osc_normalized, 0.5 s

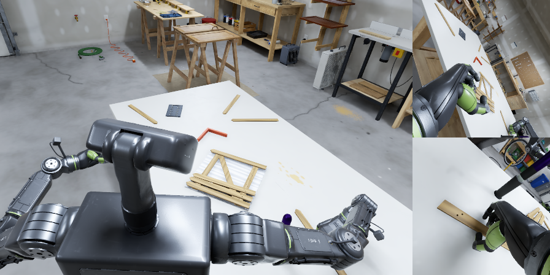R 275 -597 10, 0 0 -100, -33 95 0, 23, tips 17 21 106, 16 74 108, 6 44 74, -10 40 66, -21 39 60. L 495 228 248, 0 -100 1, -98 0 21, 24, tips 16 -20 107, 16 -75 107, 6 -43 74, -10 -40 66, -21 -39 59. Base. Camera -324 -122 942, 81 0 -59, 2 -100 4

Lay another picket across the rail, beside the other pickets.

[-0.006, 0.004, -0.080, 0.000, 0.000, 0.000, 0.53, 0.000, 0.000, 0.000, 0.000, 0.000, 0.000, 0.000, 0.000, 0.000, 0.000, 0.000, 0.000, 0.000, 0.000, 0.000, 0.000, 0.000, 0.000, 0.000, 0.000, 0.000, 0.50, 0.000, 0.000, 0.000, 0.000, 0.000, 0.000, 0.000, 0.000, 0.000, 0.000, 0.000, 0.000, 0.000, 0.000, 0.000, 0.000, 0.000, 0.000]
